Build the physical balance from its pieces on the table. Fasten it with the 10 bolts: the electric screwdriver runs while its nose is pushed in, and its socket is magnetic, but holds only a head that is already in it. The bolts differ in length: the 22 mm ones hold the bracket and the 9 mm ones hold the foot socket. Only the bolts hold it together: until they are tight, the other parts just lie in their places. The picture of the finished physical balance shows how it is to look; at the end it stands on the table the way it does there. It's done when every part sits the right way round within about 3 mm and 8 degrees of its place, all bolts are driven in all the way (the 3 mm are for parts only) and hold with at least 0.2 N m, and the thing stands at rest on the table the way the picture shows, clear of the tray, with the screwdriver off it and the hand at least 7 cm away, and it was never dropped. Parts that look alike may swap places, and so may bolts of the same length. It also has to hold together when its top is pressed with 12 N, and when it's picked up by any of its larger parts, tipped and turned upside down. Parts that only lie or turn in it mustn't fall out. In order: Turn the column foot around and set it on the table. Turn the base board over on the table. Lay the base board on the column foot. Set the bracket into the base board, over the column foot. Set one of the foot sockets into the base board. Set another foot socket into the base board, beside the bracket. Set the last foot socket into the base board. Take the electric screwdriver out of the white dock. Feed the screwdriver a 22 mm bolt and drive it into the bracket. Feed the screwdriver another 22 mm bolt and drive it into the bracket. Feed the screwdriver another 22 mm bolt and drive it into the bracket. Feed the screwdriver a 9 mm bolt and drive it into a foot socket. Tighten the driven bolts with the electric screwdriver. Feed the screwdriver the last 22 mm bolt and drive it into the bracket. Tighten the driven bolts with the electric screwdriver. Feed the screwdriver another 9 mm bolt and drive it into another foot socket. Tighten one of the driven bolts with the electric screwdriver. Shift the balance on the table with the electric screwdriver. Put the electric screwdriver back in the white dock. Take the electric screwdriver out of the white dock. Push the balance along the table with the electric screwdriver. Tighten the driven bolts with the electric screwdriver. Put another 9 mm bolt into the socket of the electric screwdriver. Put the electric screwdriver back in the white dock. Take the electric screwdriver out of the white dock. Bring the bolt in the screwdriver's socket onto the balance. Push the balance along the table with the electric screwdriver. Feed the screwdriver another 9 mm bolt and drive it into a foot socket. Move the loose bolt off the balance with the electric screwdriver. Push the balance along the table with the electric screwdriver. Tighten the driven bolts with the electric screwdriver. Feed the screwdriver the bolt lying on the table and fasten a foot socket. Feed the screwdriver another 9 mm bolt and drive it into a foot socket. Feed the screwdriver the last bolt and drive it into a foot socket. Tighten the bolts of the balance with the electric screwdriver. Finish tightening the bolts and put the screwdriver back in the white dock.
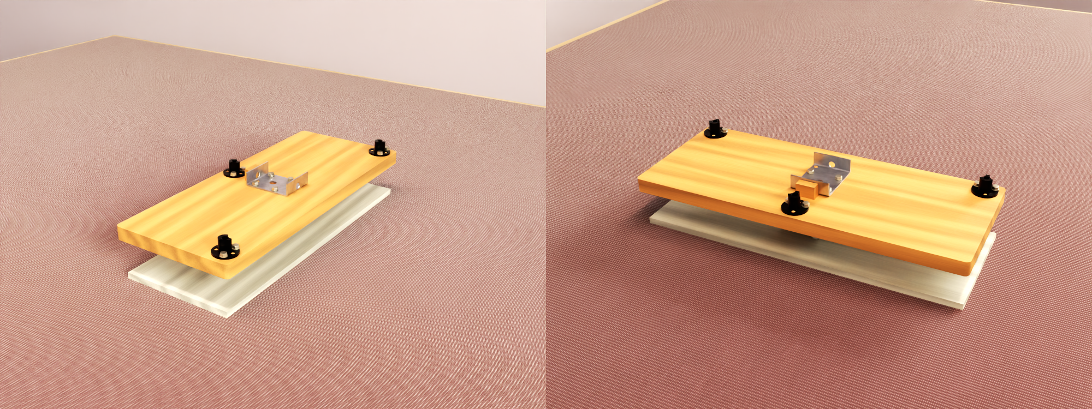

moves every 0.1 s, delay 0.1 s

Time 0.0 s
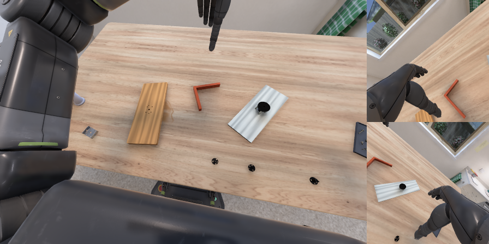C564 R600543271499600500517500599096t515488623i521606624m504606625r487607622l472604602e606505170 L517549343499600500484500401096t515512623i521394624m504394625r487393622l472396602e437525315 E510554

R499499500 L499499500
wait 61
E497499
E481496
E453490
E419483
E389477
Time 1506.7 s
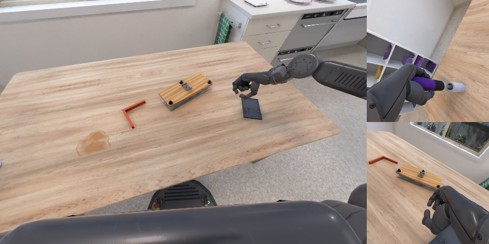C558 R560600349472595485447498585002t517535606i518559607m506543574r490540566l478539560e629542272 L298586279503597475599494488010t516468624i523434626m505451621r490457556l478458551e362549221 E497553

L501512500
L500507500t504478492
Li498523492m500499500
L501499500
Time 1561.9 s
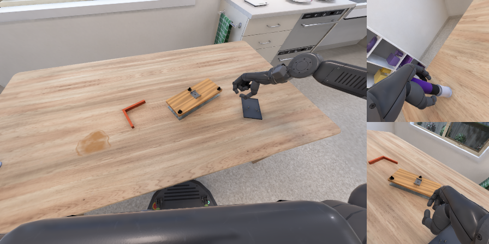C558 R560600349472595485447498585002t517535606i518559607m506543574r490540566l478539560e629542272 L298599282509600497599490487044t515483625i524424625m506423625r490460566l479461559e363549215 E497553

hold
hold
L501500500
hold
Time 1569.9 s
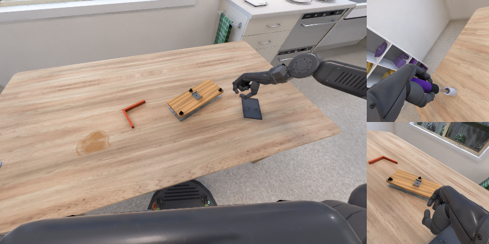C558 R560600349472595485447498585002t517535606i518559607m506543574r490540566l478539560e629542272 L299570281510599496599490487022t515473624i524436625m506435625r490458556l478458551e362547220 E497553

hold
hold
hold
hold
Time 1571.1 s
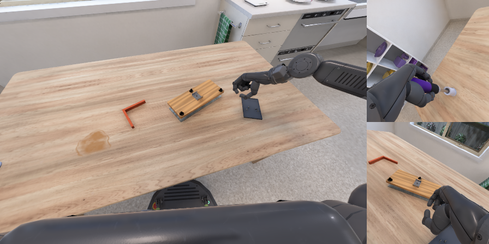C558 R560600349472595485447498585002t517535606i518559607m506543574r490540566l478539560e629542272 L299570281510599496599490487022t515473624i524436625m506435625r490458556l478458551e362547220 E497553

hold
hold
L502495501
L504493503
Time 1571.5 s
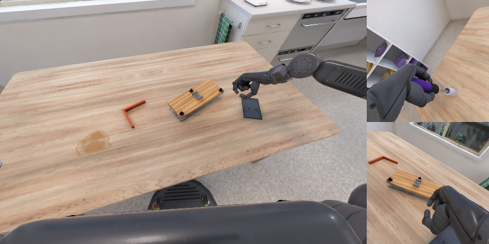C558 R560600349472595485447498585002t517535606i518559607m506543574r490540566l478539560e629542272 L299570281510599496599490487022t515473624i524436625m506435625r490458556l478458551e362547220 E497553

L511491507500502500500
L520492512500505501500
L531493517500508501500
L540496522500510500500
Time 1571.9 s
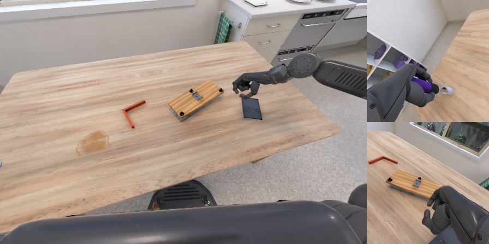C558 R560600349472595485447498585002t517535606i518559607m506543574r490540566l478539560e629542272 L304568285509600496598491483022t515473624i524436625m506435625r490458556l478458551e362547220 E497553

L547497526500511500500
L549498527500511500500
L549498527500511500500
L548497527500512500500
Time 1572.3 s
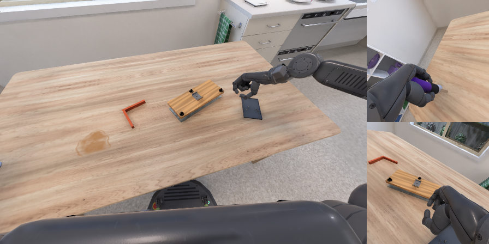C558 R560600349472595485447498585002t517535606i518559607m506543574r490540566l478539560e629542272 L322568295507600494594491468022t515473624i524436625m506435625r490458556l478458551e362547219 E497553

L549496527500512500500
L550496528500512500500
L550495528500512500500
L549495528500512500500
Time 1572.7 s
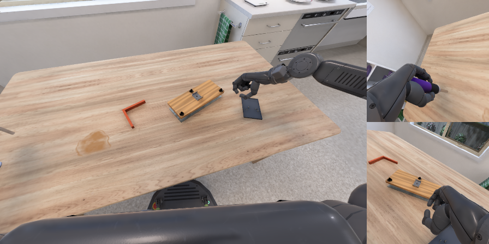C558 R560600349472595485447498585002t517535606i518559607m506543574r490540566l478539560e629542272 L344567307505600493587492451022t515473624i524436625m506435625r490458556l478458551e362547225 E497553

L550496529500512500500
L550497529500512501500
L550497528500511501500
L550496527500511500500e503496532
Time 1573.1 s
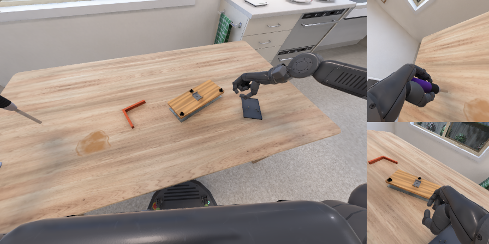C558 R560600349472595485447498585002t517535606i518559607m506543574r490540566l478539560e629542272 L361566317503600492579493439022t515473624i524436625m506435625r490458556l478458551e361547234 E497553

Re500500500 L549496526500512500500
L547496525500512500500e506495533
Re501504500 L548498526500512500500
L549496527500512500500e510493537
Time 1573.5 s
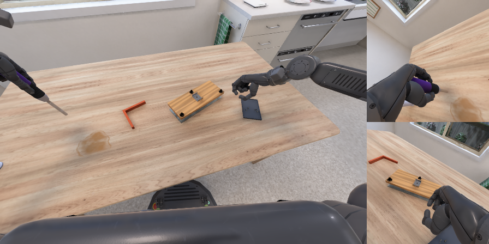C558 R556600349472595485447498585002t517535606i518559607m506543574r490540566l478539560e625542273 L376565329501600492568493427022t515473624i524436625m506435625r490458556l478458551e359547248 E497553

L549499527499512501500
L548494527501511501500
L544498523500510500500
L538498520500509500500e514496529
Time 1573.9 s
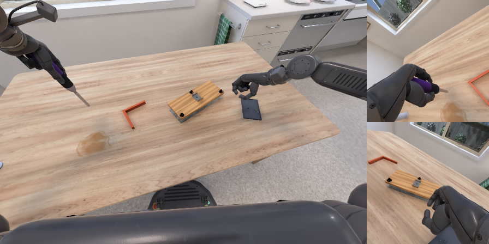C558 R557606348472595485448498585002t517535606i518559607m506543574r490540566l478539560e625547270 L399572342499600491553493415022t515473624i524436625m506435625r490458556l478458551e366551268 E497553

L527497514500507500500
L518497509501505500500
L509497503
L503498500
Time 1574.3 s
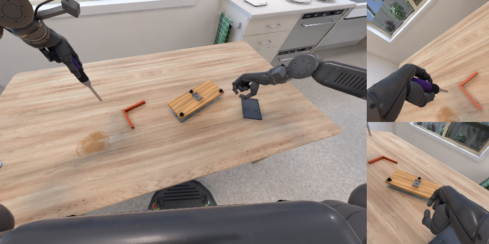C558 R557605348472595485448498585002t517535606i518559607m506543574r490540566l478539560e625547269 L407571346498600492546494412022t515473624i524436625m506435625r490458556l478458551e369549273 E497553

hold
hold
hold
hold
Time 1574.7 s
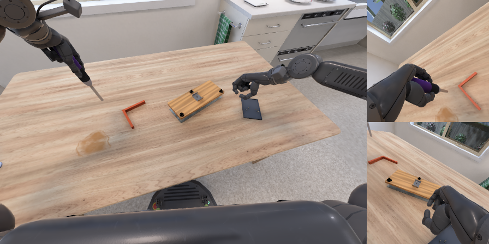C558 R557605348472595485448498585002t517535606i518559607m506543574r490540566l478539560e625547270 L407571346498600492546494412022t515473624i524436625m506435625r490458556l478458551e369549274 E497553

B500498501
B498493504
B496485509
B495476514
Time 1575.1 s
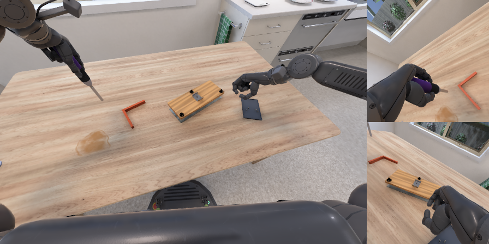C558 R558605348473595485447498585002t517535606i518559607m506543574r490540566l478539560e627547270 L408571345498600492547493412022t515473624i524436625m506435625r490458556l478458551e372549272 E497553

B493468519
B491461523
B490454527
B489449530
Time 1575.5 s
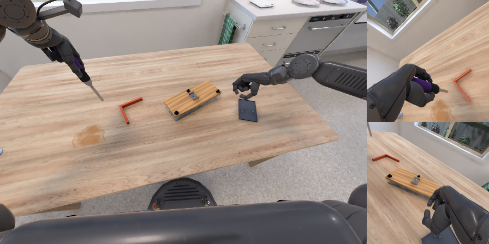C558 R563596344473595485446498584002t517535606i518559607m506543574r490540566l478539560e631538266 L414562339498600492548494413022t515473624i524436625m506435625r490458556l478458551e375540268 E497553

B488444534
B488440536
B487436538
B486433539
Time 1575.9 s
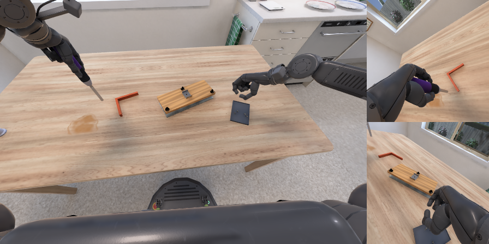C558 R567599344473595484444498583002t517535606i518559607m506543574r490540566l478539560e638541268 L417564335498600492550494414022t515473624i524436625m506435625r490458556l478458551e383543261 E497553

B486432540
B486432540
Lt502476492 B486433540
B487434539
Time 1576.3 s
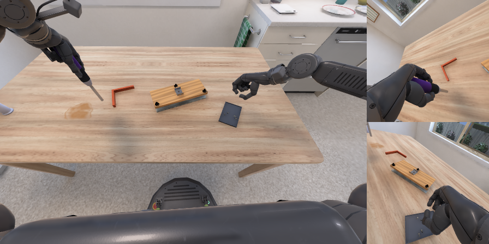C557 R560599351473595485445498584002t517535606i518559607m506543574r490540566l478539560e627541273 L411565345498600492549494413022t515473624i524436625m506435625r490458556l478458551e372544274 E497553

B488438537
B488442535
B489446532
B490452529
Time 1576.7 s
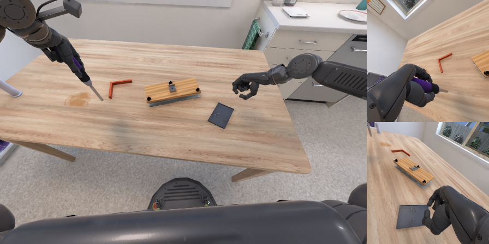C558 R561601347472595485445498584002t517535606i518559607m506543574r490540566l478539560e628543270 L411566341498600492549494413022t515473624i524436625m506435625r490458556l478458551e372545270 E497553

B491458525
B492465521
B494473516
B496482511
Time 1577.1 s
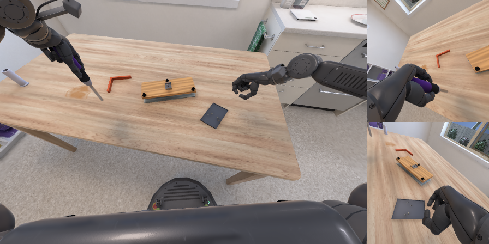C557 R562600350473595484444498583002t517535606i518559607m506543574r490540566l478539560e633542275 L413565341498600492550494414022t515473624i524436625m506435625r490458556l478458551e377545268 E497553

B497490506
hold
hold
Li497513496
